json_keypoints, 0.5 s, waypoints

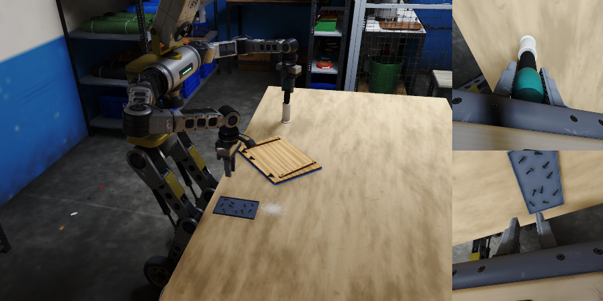R 399 -288 131, 0 0 -100, -1 -100 0, 26. L 436 400 171, 0 0 -100, 94 -34 0, 36. Base. Camera 822 -1346 888, -33 80 -51, 93 36 -4
{"right": {"points": [399.1, -288.3, 250.8, 399.1, -265.1, 130.9, 398.9, -311.2, 130.8]}, "left": {"points": [436.2, 400.1, 291.1, 461.8, 390.6, 171.0, 409.4, 409.5, 171.2]}, "base": [0.0, 0.0, 0.000]}

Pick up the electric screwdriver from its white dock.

{"right": {"points": [399.0, -288.5, 250.9, 399.0, -265.2, 130.9, 398.8, -311.3, 130.9]}, "left": {"points": [435.5, 400.2, 317.9, 456.8, 392.4, 197.9, 413.7, 407.8, 198.0]}, "base": [0.0, -0.1, 0.000]}
